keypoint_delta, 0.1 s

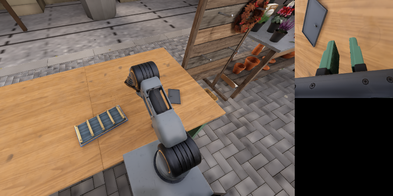R 24 704 555, 70 70 -12, -63 53 -56, 22. Base. Camera 774, 0 79 61, 100 0 0

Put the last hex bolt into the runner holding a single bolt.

R532508505507490520521484504
